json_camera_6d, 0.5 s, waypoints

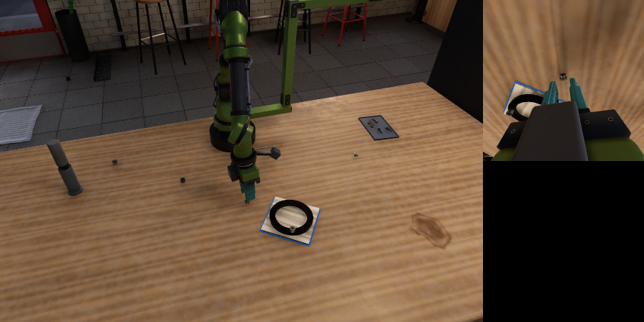R 19 93 1025, 9 74 67, -36 -60 71, 26. Camera 782, -2 -76 -65
{"arm": {"position": [0.019, 0.093, 1.025], "rotation": [-0.927, 0.309, -0.210, -0.362, -0.600, 0.714], "gripper": 0.026}}

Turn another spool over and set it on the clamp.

{"arm": {"position": [0.021, 0.088, 1.022], "rotation": [-0.843, -0.158, -0.514, -0.326, -0.610, 0.722], "gripper": 0.026}}
